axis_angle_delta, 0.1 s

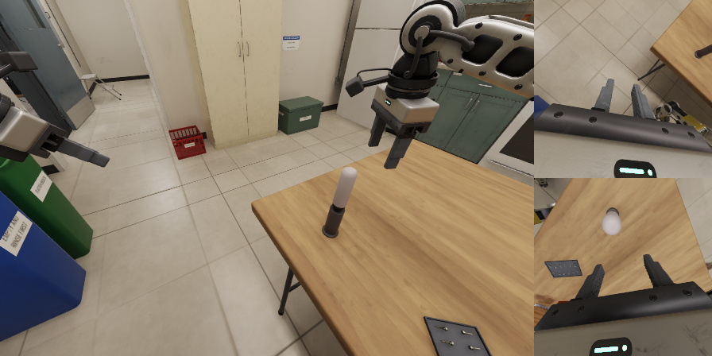R 487 -236 275, 7 -8 -99, 100 4 7, 69. L 428 335 290, 50 -28 -82, -50 -87 0, 32. Base. Camera 126 2 486, 78 2 -62, 2 -100 0

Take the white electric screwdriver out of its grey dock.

right position: 0.0 2.7 0.7; rotation: -0.10 0.07 0.99 21.1
left position: 0.0 0.0 0.0
base: 0.0 0.0 0.0
